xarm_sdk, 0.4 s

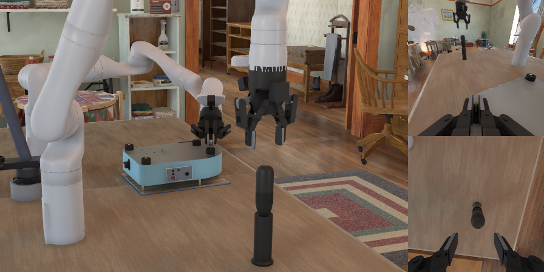R 442 -606 278, 0 0 -100, 99 14 0, 62. L 538 -17 128, -32 -90 -30, -94 34 0, 8. Camera -65 -1671 565, 32 92 -24, 94 -33 1
right.set_servo_cartesian([441.8, -605.5, 278.0, -180.0, 0.0, 98.0])
right.set_gripper_position(616)
left.set_servo_cartesian([537.9, -17.4, 128.0, 179.9, -72.4, -109.9])
left.set_gripper_position(83)

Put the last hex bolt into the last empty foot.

right.set_servo_cartesian([441.8, -605.6, 278.2, -180.0, 0.0, 98.0])
left.set_servo_cartesian([537.6, -17.7, 123.3, 179.9, -72.4, -109.8])
left.set_gripper_position(56)
